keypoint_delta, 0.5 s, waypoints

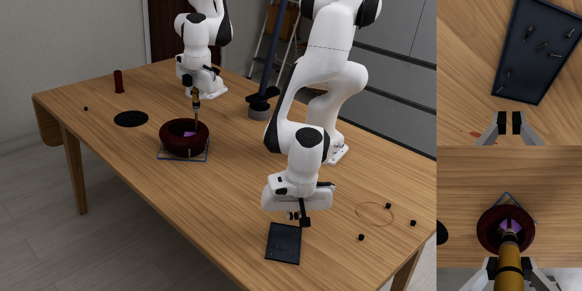R -65 635 1375, 0 100 0, 66 0 -75, 30. L 245 799 896, -1 100 5, -100 0 -7, 7. Camera 859, 1 53 85, 100 -3 0

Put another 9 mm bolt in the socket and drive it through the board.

R501504501518500476479500520 L503534472495500499504500501
